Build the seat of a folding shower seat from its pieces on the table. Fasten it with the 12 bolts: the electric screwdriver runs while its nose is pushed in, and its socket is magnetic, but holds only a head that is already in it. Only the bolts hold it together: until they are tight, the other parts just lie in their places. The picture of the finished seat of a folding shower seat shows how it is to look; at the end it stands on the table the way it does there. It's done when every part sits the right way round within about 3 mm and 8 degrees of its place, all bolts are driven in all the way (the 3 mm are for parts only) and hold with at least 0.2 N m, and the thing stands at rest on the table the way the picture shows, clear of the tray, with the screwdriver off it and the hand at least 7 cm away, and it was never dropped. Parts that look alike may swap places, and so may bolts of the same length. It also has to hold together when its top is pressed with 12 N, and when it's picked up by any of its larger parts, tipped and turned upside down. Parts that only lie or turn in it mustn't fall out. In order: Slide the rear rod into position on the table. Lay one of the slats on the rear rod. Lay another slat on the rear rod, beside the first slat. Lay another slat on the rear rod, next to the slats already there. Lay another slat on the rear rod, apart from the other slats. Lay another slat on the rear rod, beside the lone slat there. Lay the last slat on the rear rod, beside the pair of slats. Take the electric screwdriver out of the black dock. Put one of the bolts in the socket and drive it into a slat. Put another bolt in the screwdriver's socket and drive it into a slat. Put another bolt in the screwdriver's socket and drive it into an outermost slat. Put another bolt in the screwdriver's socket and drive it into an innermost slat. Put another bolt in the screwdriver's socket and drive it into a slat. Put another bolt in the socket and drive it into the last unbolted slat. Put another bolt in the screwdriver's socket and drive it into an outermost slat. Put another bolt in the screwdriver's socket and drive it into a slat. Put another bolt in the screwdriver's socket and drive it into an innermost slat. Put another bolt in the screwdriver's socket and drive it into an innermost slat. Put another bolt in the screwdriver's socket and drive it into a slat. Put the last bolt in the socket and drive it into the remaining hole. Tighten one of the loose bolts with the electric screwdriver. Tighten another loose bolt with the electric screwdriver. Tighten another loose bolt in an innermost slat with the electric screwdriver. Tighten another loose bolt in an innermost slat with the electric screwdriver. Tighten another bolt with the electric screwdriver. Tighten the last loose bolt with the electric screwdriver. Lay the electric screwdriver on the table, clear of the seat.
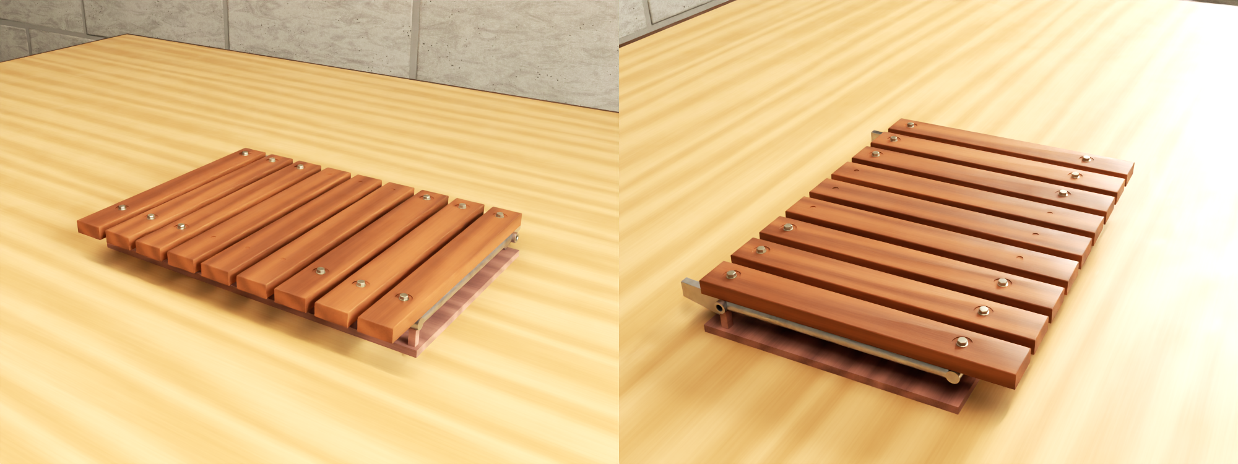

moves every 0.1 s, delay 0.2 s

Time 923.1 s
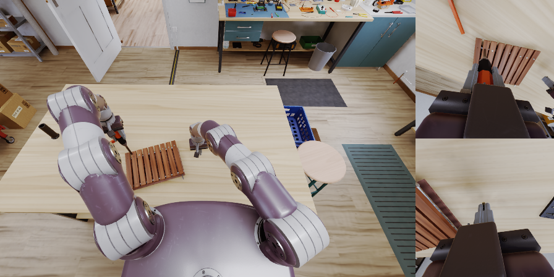C556 R487727375500600500599500512002e511622330 L391683372500600499595500531031e418581325

hold
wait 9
R501498499
R501494499 L506496498
R502488499 L512495498
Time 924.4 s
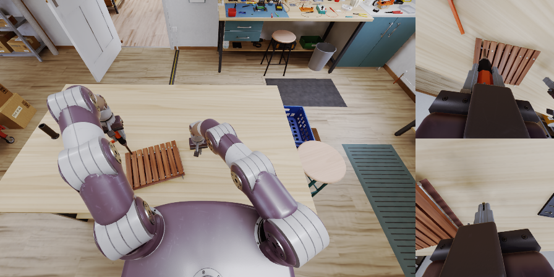C556 R487727375500600499599500512002e511622330 L391683371500600499595500531031e418581325

R502478499 L521493496
R502470498501499500500 L530491495
R501470498504499502500 L538489495
R500477498507498504500 L543488494
